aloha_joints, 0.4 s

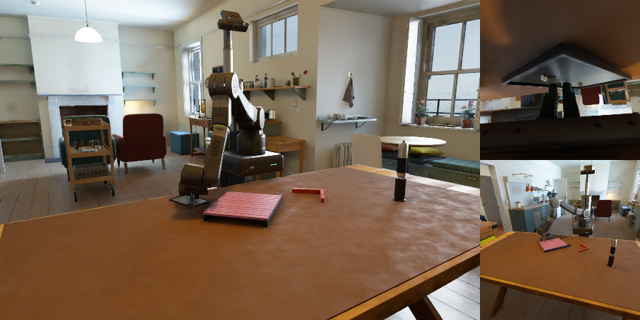R joints 48 76 68 -18 88 -12, 244 -403 18, -74 35 -58, -43 -90 0, 7. Torso joints 490. Base. Camera 1463 -921 415, -84 51 -19, 52 85 -1
[0.838, 1.334, 1.192, -0.315, 1.537, -0.218, 0.07, 0.490, 0.000, 0.000, 0.000]

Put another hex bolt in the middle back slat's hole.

[0.837, 1.330, 1.195, -0.313, 1.539, -0.217, 0.00, 0.490, 0.000, 0.000, 0.000]
